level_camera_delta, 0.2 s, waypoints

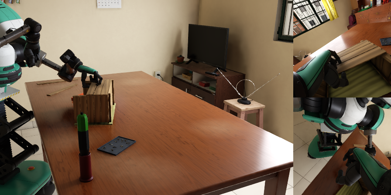R -576 312 1474, 11 98 -17, -53 20 82, 20, tips 16 22 106, 17 72 107, 6 43 74, -10 41 66, -21 39 60. L -284 434 1544, 21 94 -28, -98 20 -6, 20, tips 17 -23 107, 17 -71 107, 6 -45 63, -10 -42 56, -22 -42 52. Base. Camera 582, 0 30 95, 100 0 0

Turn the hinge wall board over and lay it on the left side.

R500500500500500500499t500500500m500500499r500500500l500500499 L501500500500500500501t500500500i500500500m500500501r500500500l500500500 B500500500
